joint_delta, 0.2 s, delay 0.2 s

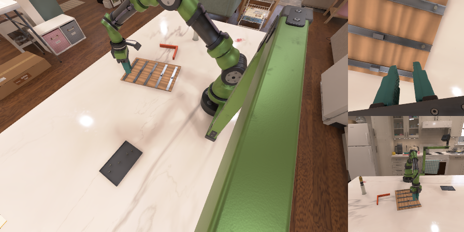R joints -14 44 -11 78 -10 69 -53, 509 62 62, 0 0 -100, -59 81 0, 26. Camera 12 442 530, 24 -44 -87, -88 -48 0

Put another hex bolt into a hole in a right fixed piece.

R438445571565429489319500
